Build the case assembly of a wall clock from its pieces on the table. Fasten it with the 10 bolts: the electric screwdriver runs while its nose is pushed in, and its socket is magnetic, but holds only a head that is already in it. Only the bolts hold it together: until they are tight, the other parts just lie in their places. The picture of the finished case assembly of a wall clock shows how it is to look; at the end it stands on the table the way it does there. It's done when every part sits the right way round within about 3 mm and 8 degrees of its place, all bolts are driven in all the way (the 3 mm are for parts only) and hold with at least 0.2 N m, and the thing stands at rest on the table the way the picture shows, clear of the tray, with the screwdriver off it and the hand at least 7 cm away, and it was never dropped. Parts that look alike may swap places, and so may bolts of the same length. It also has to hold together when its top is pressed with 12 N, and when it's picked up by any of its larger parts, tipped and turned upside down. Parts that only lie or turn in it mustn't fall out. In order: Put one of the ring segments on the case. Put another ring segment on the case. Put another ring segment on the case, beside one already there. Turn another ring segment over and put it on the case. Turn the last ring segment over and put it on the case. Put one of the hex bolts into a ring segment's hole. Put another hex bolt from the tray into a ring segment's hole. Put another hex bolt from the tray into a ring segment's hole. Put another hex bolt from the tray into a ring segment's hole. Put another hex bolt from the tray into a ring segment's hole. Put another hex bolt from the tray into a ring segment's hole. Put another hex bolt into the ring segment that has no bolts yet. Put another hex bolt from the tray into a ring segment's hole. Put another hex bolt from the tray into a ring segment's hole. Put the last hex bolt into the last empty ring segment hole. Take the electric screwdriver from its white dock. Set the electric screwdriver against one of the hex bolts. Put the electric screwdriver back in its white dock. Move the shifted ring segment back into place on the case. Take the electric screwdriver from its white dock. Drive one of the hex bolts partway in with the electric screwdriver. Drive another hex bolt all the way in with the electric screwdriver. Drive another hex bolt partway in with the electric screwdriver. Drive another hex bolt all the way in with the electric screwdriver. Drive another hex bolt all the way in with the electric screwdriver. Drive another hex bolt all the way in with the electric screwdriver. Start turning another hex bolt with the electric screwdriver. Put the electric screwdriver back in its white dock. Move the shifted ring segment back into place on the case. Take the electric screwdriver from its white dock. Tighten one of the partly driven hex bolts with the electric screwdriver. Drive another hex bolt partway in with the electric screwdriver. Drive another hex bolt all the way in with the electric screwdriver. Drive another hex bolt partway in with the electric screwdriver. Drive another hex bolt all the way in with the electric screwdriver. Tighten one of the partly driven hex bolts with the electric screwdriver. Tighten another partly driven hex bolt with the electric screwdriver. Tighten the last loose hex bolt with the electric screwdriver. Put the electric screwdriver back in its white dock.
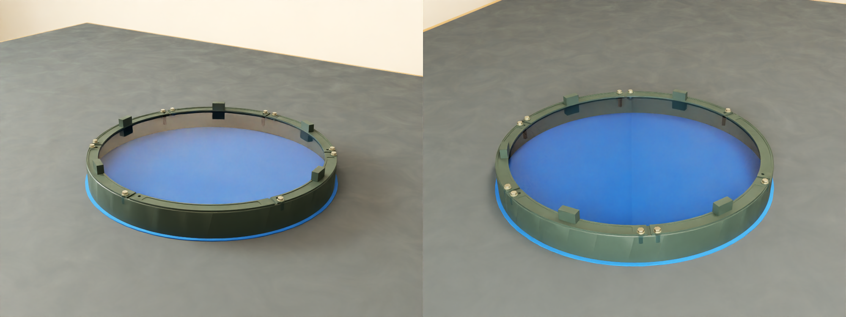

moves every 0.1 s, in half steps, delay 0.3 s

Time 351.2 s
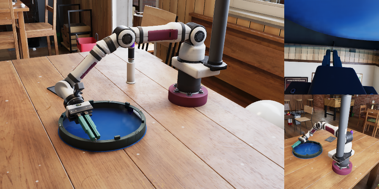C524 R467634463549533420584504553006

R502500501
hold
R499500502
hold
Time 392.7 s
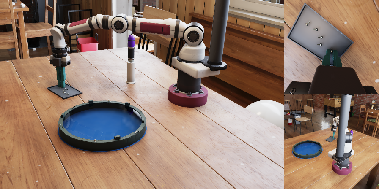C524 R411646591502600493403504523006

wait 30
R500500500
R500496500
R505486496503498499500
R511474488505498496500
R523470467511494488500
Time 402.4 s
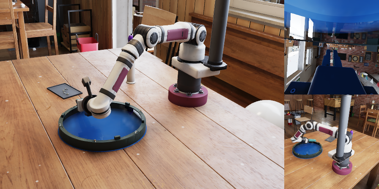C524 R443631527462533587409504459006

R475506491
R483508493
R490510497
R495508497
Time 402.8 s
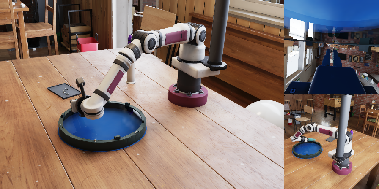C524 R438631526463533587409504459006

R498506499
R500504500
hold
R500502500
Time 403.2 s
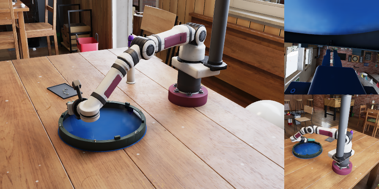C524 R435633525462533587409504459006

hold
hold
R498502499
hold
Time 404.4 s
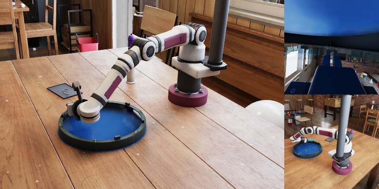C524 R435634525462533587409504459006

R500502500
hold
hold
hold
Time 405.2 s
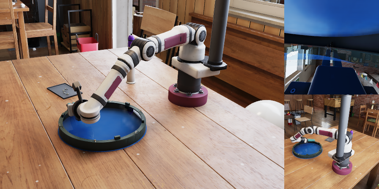C524 R435634525462533587409504459006

hold
hold
hold
hold
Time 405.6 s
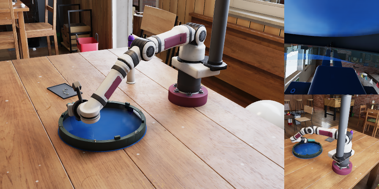C524 R435634525462533587409504459006

hold
hold
hold
hold
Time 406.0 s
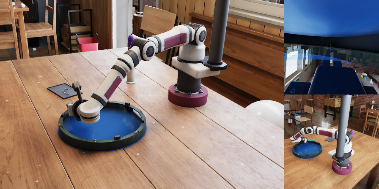C524 R435634525462533587409504459006

hold
hold
hold
hold
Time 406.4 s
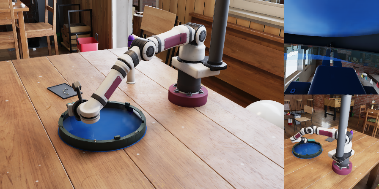C524 R435634525462533587409504459006

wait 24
R500502500
R500502500500500500515
R500502500500500500505
hold
hold
hold
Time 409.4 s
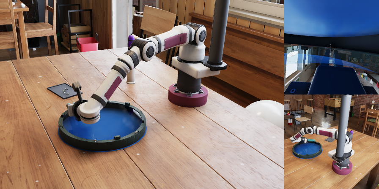C524 R435634525462533587409504459017

hold
hold
R500496500
R500494500
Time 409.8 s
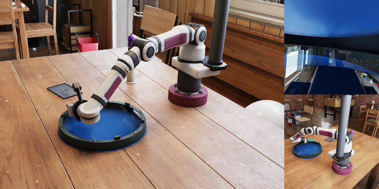C524 R435635525462533587409504459011

R497488505496502498500
R498482512493506496500
R495484529485514494500
R490492544475522491500
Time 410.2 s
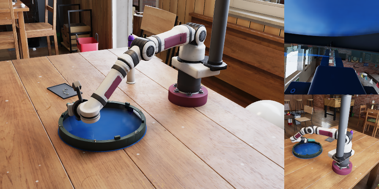C524 R435634525462533587409504459011

R489500553467528489500
R490506556462534491503
R488510555458538493500
R489510551456538497500
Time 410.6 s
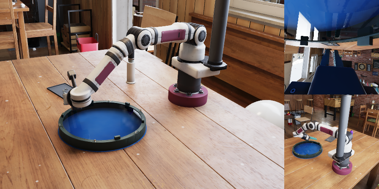C524 R434631533475547585405503470011

R491510545457540500500
R491510543458542502500
R490508540458542507500
R488506539460544510500
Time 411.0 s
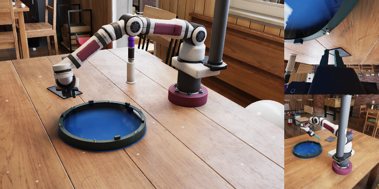C524 R432634546501574567400502500014

R487504536462544511500
R485504535463546514500
R482504533466546516500
R481504535468546517500
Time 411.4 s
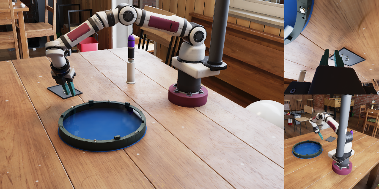C524 R430636553512589543404500528014

R481504540469546520500
R479504543471548521500
R480508541474544518500
R481510540480536516500
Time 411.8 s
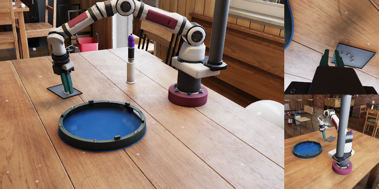C524 R427638560510598515419500559014

R487512529487524511500
R491516516492514507500
R496516507
hold
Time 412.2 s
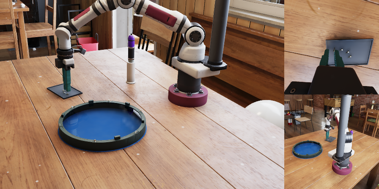C524 R423640568499600496440503580014

R500502500
hold
hold
hold
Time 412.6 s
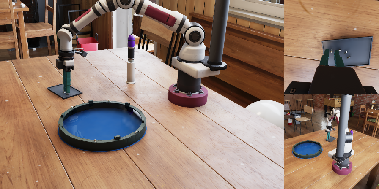C524 R422642570497600494443504582014

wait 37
R500500500500502500496
R502502501
R505502503500500500500
R511504508
R518508512
R516514509
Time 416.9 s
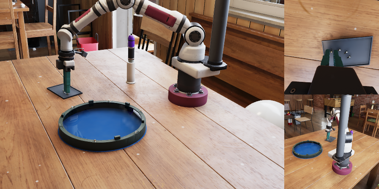C524 R422642570497600494444504583010

R507516504
R496512498
R492506493
R494504494
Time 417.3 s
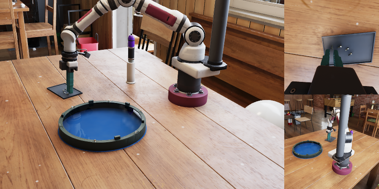C524 R425644571497600493444504582010

R496504498
hold
R500502500500500500490
hold
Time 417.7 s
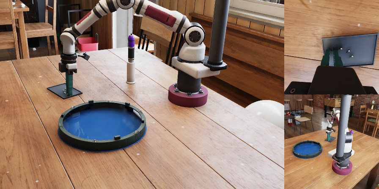C524 R424646571497600494444504582010

hold
hold
hold
hold
hold
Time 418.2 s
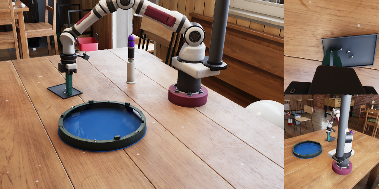C524 R424646571497600494444504582006

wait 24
R500500500
R500498500
R503482499501498498500
R505462498503494495500
R519452490504490488500
R540450476507488483500
R565458464510486478500
R583472456512486473500
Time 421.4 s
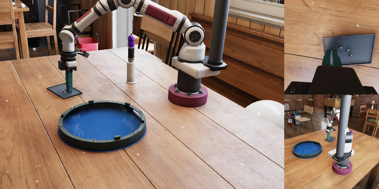C524 R425642570498600494442504581006

R592482452514482469500
R589486453517478468500
R588486454519476469500
R587486456522474471500
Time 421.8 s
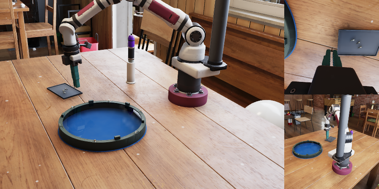C524 R437633564513599502435507576006

R586488458524472472500
R585490457526470473500
R582490458527468476500
R580492461529466479500
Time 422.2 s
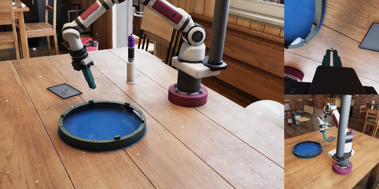C524 R455630554530593520425511565006

R576492464530464482500
R573490466531462485500
R568490466532462488500
R566488465532460492500
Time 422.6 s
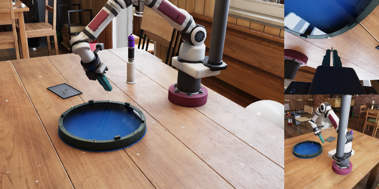C524 R473627546537581546413512548006

R566488463530458496500
R566488463528458499500
R562488461527456501500
R560488460525454504500
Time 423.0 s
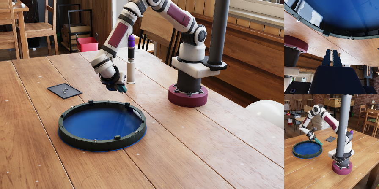C524 R487624539525565572403511523006

R560494457523454508500
R560502457520456509500
R551518464517464507500
R537534474514474508500
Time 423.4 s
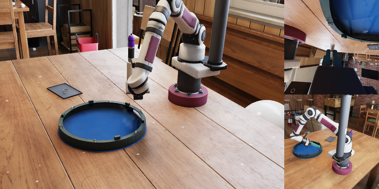C524 R499621530497549587401508492006

R519540485510484507500
R507536495505490503500
R503526499
R501516498
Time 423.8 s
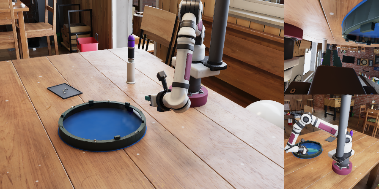C524 R509624522470535589406504466006

hold
hold
R500500500
hold
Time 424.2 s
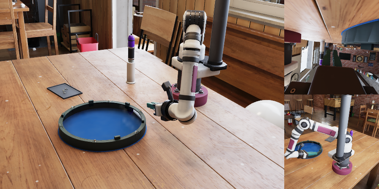C524 R510630521465532588408504462006

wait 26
R496500500
R489502499
R481502494
R473502492
R470504493
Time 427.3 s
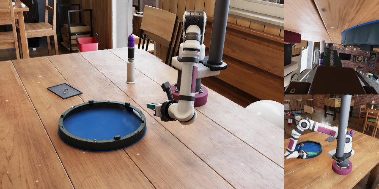C524 R510630521465533588408504462006

R474508493499498502500
R481508492
R491508495
R496508498
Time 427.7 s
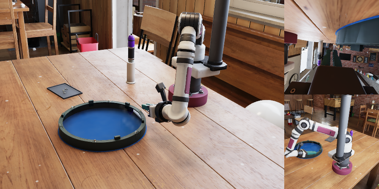C524 R505631520466533588407504463006

R498508499
R500506500
hold
R502502501
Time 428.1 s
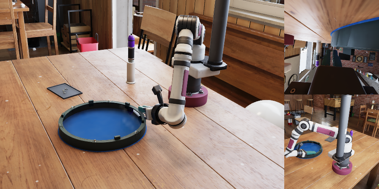C524 R502633519465533588408503462006

R501500503
R499500502
R497500501
R496500498
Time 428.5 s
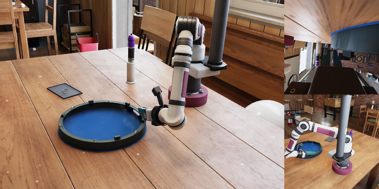C524 R502634519465533588408503462006

hold
R501502498
hold
R503500499
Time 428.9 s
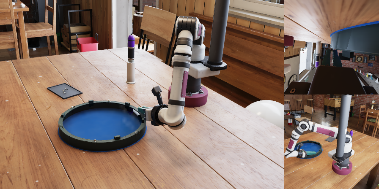C524 R502634519465533588408503462006

R502500501
R501500503
hold
R499500502
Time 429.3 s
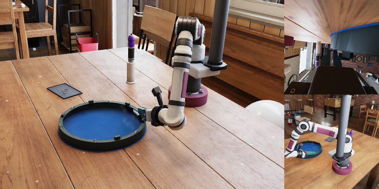C524 R502634519465533588408503462006

hold
R500502500
hold
hold
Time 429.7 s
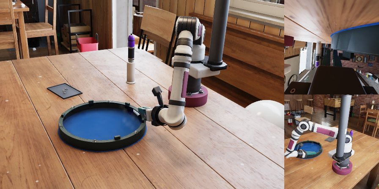C524 R502634519465533588408503462006

hold
hold
hold
hold
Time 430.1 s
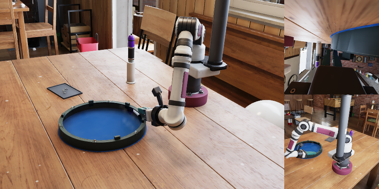C524 R502634519465533588408503462006

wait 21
R500502500500500500514
R500502500500500500505
hold
hold
hold
R500496500
R500492500
